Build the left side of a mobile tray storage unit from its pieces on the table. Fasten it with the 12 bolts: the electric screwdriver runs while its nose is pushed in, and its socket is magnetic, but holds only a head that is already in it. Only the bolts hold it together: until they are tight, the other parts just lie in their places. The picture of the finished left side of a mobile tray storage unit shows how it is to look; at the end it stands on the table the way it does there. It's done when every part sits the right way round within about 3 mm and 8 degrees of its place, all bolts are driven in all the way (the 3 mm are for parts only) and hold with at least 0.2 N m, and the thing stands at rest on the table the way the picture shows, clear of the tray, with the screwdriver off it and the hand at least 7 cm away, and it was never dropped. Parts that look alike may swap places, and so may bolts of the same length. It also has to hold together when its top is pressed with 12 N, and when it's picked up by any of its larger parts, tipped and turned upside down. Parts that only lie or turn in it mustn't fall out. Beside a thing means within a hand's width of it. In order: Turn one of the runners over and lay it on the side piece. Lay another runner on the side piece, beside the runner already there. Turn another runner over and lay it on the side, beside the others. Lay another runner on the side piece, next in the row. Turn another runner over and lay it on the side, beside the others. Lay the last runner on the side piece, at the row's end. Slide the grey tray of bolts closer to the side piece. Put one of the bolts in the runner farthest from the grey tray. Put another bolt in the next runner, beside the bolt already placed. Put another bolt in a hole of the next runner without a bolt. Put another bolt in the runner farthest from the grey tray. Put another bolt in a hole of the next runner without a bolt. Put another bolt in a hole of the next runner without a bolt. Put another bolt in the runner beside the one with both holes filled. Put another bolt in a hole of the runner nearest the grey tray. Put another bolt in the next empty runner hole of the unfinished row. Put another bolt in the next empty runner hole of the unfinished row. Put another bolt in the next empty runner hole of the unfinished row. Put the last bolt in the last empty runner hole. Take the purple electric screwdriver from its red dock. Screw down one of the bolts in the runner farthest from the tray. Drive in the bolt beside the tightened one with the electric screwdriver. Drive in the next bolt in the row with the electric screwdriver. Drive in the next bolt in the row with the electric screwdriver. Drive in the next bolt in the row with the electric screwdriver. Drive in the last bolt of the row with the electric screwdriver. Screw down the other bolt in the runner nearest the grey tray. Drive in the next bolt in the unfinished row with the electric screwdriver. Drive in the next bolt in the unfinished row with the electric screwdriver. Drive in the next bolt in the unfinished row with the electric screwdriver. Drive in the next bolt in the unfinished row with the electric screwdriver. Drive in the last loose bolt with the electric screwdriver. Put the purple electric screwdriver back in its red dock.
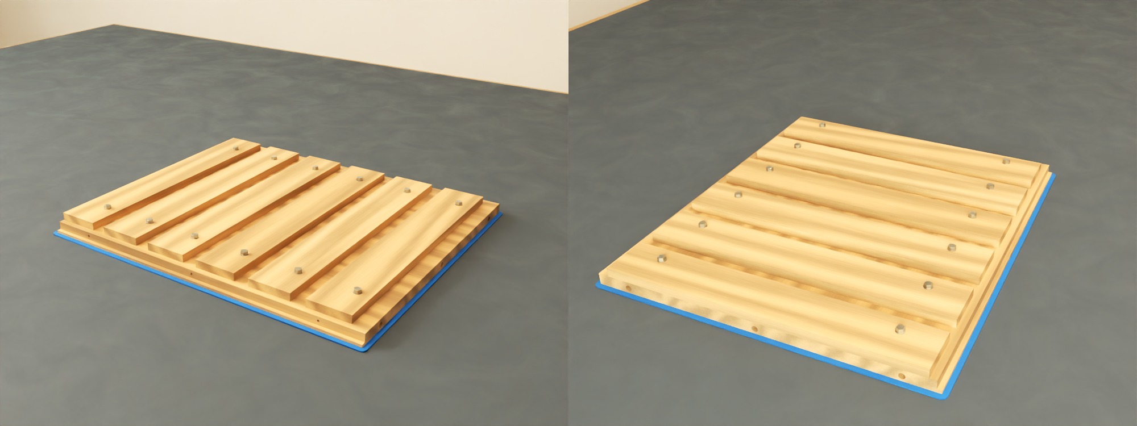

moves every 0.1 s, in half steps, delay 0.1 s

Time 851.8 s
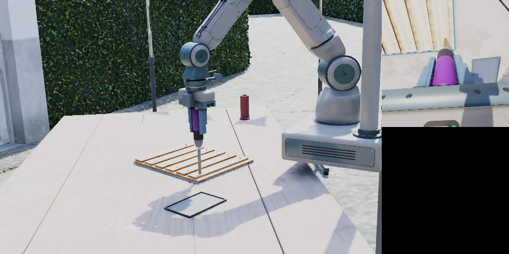C514 R498605640500600501570500428031e558491672

R500508498
hold
hold
R500508498
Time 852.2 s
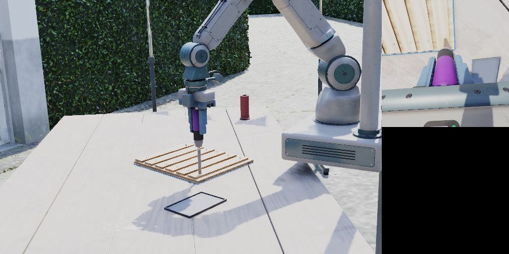C514 R498605640500600501570500428031e558491672

hold
hold
R500508498
hold
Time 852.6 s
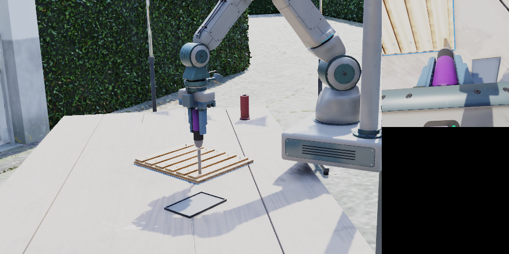C514 R498605640500600501570500429031e558491672

hold
R500508498
hold
hold
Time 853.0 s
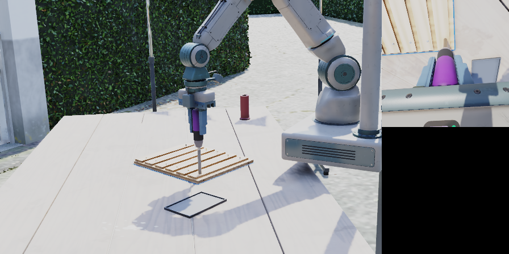C514 R498605640500600501570500429031e558491673

hold
hold
hold
hold
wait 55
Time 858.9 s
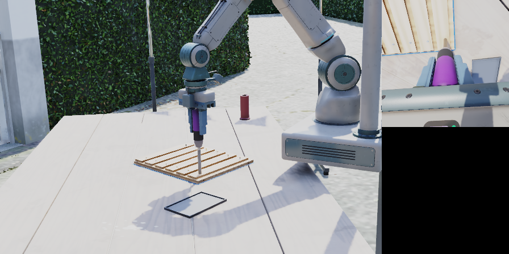C514 R498605640500600501570500428031e558491672

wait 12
R500500498
R502488500
R507472504
R520458514
R539456534
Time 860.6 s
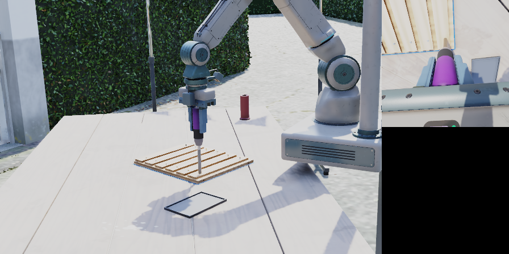C514 R499602640500600500570500429031e562488674

R559472555
R568486568
R573492571
R575494570
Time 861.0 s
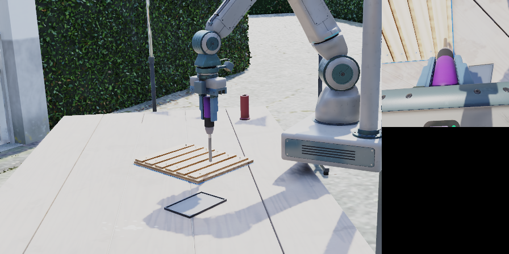C514 R508597649500600500570500429031e572483677

R577494571
R573496569
R563500565
R547506550
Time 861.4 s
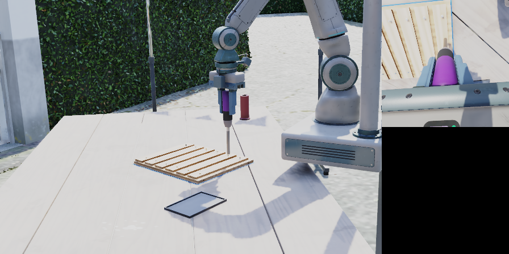C514 R523596664500600500570500428031e587477680

R531512535
R517512518
hold
hold
